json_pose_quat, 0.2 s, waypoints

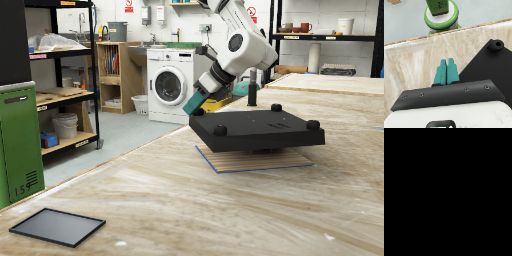R 616 59 152, -67 -2 -74, -2 100 0, 6. Base. Camera 1117 -863 375, -46 85 -26, 88 47 0
{"arm": {"position": [0.616, 0.059, 0.152], "rotation": [0.361, 0.011, -0.933, 0.004], "gripper": 0.006}, "base": [0.000, 0.000, 0.000]}

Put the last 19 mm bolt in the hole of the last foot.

{"arm": {"position": [0.617, 0.089, 0.161], "rotation": [0.384, 0.154, -0.908, 0.067], "gripper": 0.000}}
